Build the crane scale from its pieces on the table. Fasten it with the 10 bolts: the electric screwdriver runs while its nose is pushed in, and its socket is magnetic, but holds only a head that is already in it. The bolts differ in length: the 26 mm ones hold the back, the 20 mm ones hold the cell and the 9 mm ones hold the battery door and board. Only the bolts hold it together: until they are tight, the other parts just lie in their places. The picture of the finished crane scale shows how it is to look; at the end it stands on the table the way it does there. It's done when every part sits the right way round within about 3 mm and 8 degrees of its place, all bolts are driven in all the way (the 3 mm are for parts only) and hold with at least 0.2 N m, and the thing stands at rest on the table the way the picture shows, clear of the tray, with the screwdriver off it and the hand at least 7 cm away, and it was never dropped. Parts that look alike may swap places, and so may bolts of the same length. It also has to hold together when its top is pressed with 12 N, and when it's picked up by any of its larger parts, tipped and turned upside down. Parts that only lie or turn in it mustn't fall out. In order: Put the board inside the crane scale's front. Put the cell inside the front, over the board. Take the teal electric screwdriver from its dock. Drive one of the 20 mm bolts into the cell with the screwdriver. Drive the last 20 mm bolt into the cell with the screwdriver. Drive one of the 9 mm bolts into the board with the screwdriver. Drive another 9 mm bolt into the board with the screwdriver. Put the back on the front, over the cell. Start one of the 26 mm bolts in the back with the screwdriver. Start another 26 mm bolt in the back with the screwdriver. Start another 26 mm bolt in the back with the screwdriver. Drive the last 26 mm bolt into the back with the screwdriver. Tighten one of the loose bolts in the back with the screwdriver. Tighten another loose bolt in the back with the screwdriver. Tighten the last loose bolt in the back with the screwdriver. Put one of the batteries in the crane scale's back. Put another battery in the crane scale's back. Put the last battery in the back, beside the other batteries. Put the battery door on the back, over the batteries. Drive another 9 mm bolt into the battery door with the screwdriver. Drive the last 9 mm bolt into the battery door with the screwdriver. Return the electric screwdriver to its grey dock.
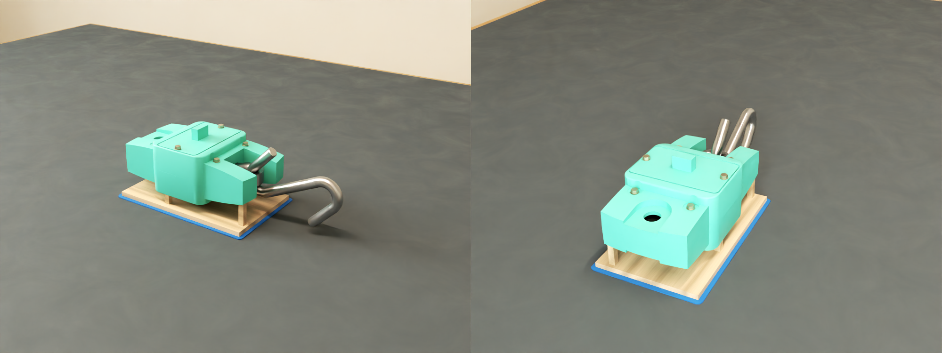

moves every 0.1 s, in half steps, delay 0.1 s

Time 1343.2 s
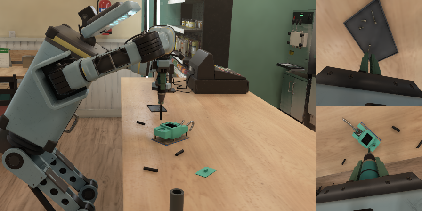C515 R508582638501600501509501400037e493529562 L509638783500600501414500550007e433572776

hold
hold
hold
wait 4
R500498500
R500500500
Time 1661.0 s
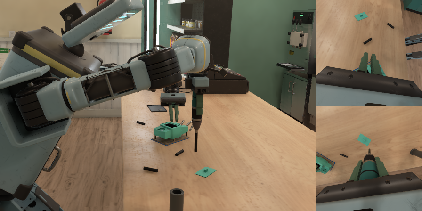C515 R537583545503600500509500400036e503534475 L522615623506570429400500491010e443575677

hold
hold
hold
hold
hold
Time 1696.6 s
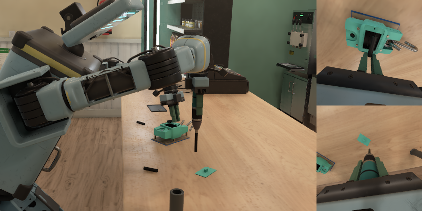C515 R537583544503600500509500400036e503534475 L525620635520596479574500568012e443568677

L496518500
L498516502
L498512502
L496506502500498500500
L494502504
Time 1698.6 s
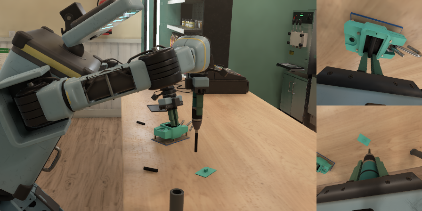C515 R537583544503600500509500400036e503534475 L524625635520595478573500568012e442569678

hold
hold
hold
hold
hold
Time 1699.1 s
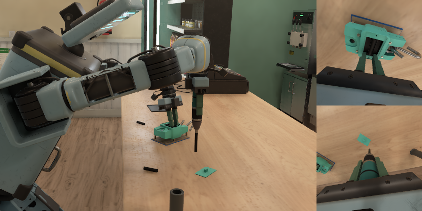C515 R537583544503600500509500400036e503534475 L523625635520596478573501568019e441569678

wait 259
L500496500
L500490500
L500480500
L498470502
L493472511502500502500
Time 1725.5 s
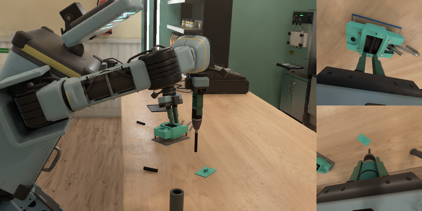C515 R537583544503600500509500400036e503534475 L523622635520596478573501568019e441569678

L484480523502500504508
L471494542504498504500
L456508559506498506500
L447518572507498508500
L445524578507498508500
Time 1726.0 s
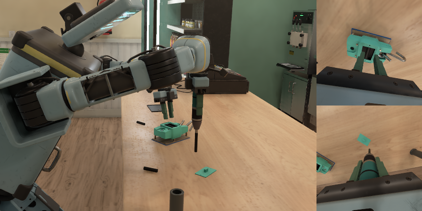C515 R537583544503600500509500400036e503534475 L515620646516597482572501569027e435566680

L444524582509498507500
L442524582509500507500
L443524580507500508500
L445524580507498508500
L446524584509496507500
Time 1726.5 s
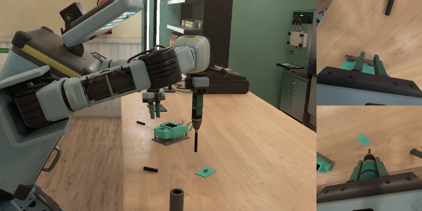C515 R537583544503600500509500400036e503534475 L498627671509599490571501570027e417562683

L444526586509498507500
L444528586509498507500
L446526584509498507500
L451520574507498508500
L460516561506498506500
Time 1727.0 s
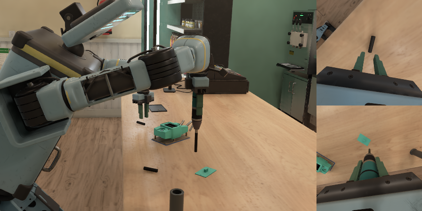C515 R537583544503600500509500400036e503534475 L484634692502600497570501572027e410559683

L473510544
L484506527502500502500
L491504513502500502500
hold
hold
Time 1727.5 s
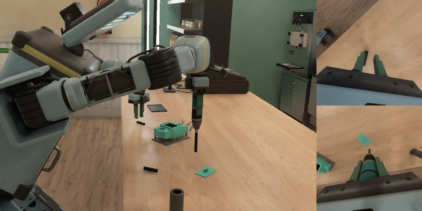C515 R537583544503600500509500400036e503534475 L479636700500600499570500572027e407558683

hold
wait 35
L498504500
L496506498500498500500
L492508497
L492508495
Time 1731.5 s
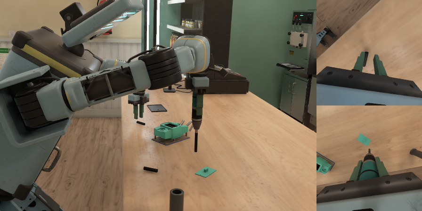C515 R537583544503600500509500400036e503534475 L479637700500600500569500572027e407558683

L494510494500498498500
L496514496
L498516498
L498514498
L498512498
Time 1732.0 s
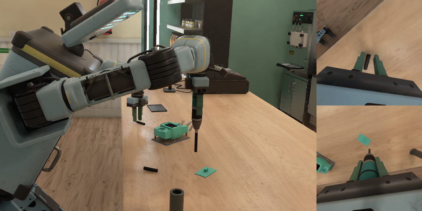C515 R537583544503600500509500400036e503534475 L477640699501600500568500573027e406558683

L500508500
L500506500
hold
L500500500
L500500500500500500493
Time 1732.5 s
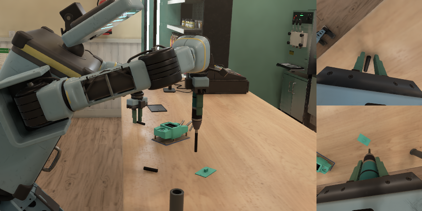C515 R537583544503600500509500400036e503534475 L477642699501600500568500573027e407558683

hold
L500500500500500500493
hold
L500498500500500500494
hold
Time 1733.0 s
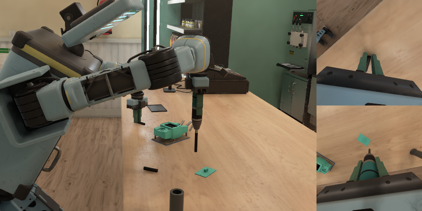C515 R537583544503600500509500400036e503534475 L477642699501600500568500573012e407558683

hold
hold
L500500500500500500495
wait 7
L498496500
L498490502
L498478502
L502466500
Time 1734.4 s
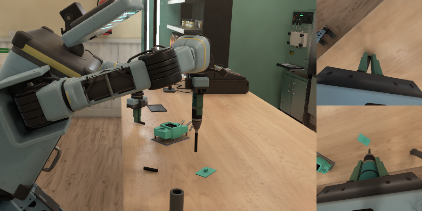C515 R537583544503600500509500400036e503534475 L477641699501600500568500573012e406558683

L506452494502500502500
L509442485504500502500
L520434473508502501500
L529430458510504503500
L538440447510504503500
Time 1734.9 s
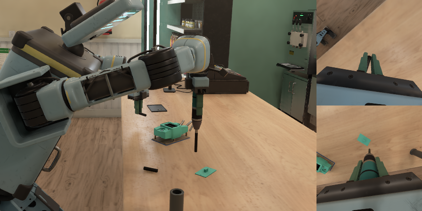C515 R537583544503600500509500400036e503534475 L480625695500600504569497572012e406556683

L544452445512504503500
L554468436512504505500
L563480427512504505500
L567490423514504503500
L567496421514504503500e593530485
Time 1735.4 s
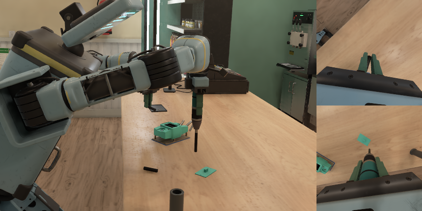C515 R537583544503600500509500400036e503534475 L493615679497599515572492569012e419562683

L565500421512506503500
L563500421512506505500
L557502424512504505500
L551500426512504503500e586514462
L540504441508504501500e566498469
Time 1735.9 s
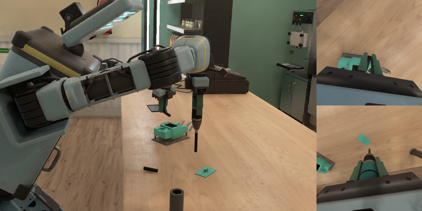C515 R537583544503600500509500400036e503534475 L511615657494596527575487565012e445570676

L527508460506502502500e544490477
L512512477
L503514492e506492498
L498516500
L500508502
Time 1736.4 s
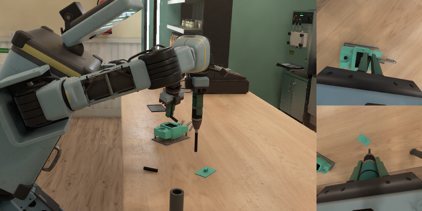C515 R537584544503600500509500400036e503534475 L517618648493594532576484563012e456569671

L500504500
hold
hold
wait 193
L498502500
L498508500
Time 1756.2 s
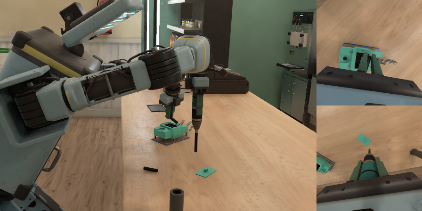C515 R537583544503600500509500400036e503534475 L517619648493594532576484563012e456569671

L498514500500498500500
L500518500
L500520500
L500520500
L500516500502498498500
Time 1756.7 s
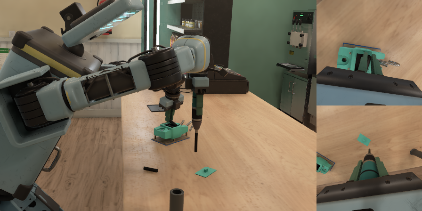C515 R537583544503600500509500400036e503534475 L517623648492594532576485563012e455571671

L500510500
L502506500500500500500
L502506498
L502504498
hold
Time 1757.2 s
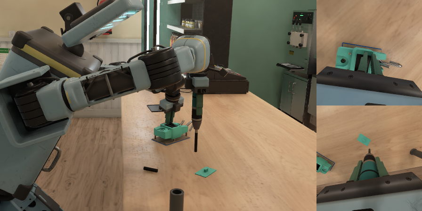C515 R537583544503600500509500400036e503534475 L517625647493594532575484564012e456572671

hold
hold
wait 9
L500500500500500500514
L500500500500500500507
hold
